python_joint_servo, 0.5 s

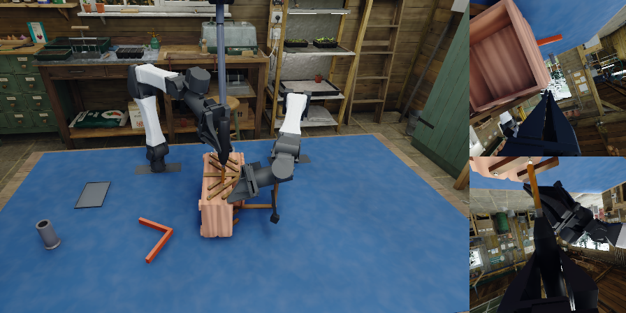R joints 38 -10 98 21 97 2, 413 -51 309, 82 47 -33, -50 86 0, 35. L joints 24 31 79 28 24 -79, 484 -38 166, -11 -95 -30, 80 -27 54, 3. Camera 1113 -134 744, -82 14 -55, 15 99 2
right.servo_j([0.658, -0.173, 1.712, 0.375, 1.696, 0.041])
right.gripper.move(0.035)
left.servo_j([0.416, 0.540, 1.372, 0.481, 0.421, -1.374])
left.gripper.move(0.003)

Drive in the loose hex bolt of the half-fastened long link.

right.servo_j([0.666, -0.175, 1.722, 0.358, 1.705, 0.044])
right.gripper.move(0.025)
left.gripper.move(0.004)
